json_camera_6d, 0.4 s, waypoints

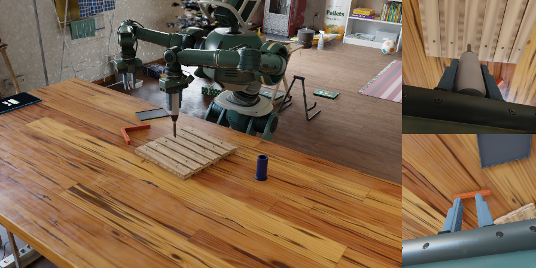R -315 -210 1823, -1 89 45, 90 -19 39, 23. L -108 -114 1668, -1 89 45, -78 27 -57, 37. Base. Camera 1592, 2 -89 -45
{"right": {"position": [-0.315, -0.210, 1.823], "rotation": [-0.431, -0.411, 0.803, 0.902, -0.187, 0.389], "gripper": 0.023}, "left": {"position": [-0.108, -0.114, 1.668], "rotation": [0.631, 0.354, -0.691, -0.776, 0.273, -0.569], "gripper": 0.037}, "base": [0.000, 0.000, 0.000]}

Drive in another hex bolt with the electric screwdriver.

{"right": {"position": [-0.315, -0.210, 1.823], "rotation": [-0.432, -0.411, 0.803, 0.902, -0.187, 0.389], "gripper": 0.023}, "left": {"position": [-0.109, -0.110, 1.669], "rotation": [0.631, 0.353, -0.691, -0.776, 0.272, -0.570], "gripper": 0.000}, "base": [0.000, 0.000, 0.000]}
